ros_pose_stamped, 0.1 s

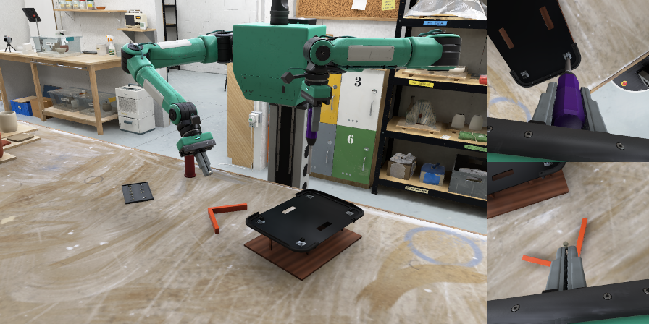R 625 46 154, 25 61 -75, 92 -40 -2, 2. L 489 328 315, 0 0 -100, -76 -65 0, 29. Base. Camera 1541 709 650, -80 -47 -38, -51 86 1
right_pose: {position: {x: 0.6252, y: 0.0459, z: 0.1538}, orientation: {x: -0.785, y: -0.512, z: -0.287, w: 0.200}}
right_gripper: {position: 0.0019}
left_pose: {position: {x: 0.4889, y: 0.3282, z: 0.3154}, orientation: {x: -0.908, y: 0.419, z: -0.002, w: 0.001}}
left_gripper: {position: 0.0286}
base: {forward: 0.0000, left: 0.0000, turn_left: 0.000}

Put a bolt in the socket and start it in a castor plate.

right_pose: {position: {x: 0.6230, y: 0.0842, z: 0.1524}, orientation: {x: -0.706, y: -0.577, z: -0.311, w: 0.268}}
right_gripper: {position: 0.0038}
left_pose: {position: {x: 0.4889, y: 0.3284, z: 0.3163}, orientation: {x: -0.908, y: 0.419, z: -0.002, w: 0.001}}
left_gripper: {position: 0.0187}
base: {forward: 0.0000, left: -0.0002, turn_left: 0.000}
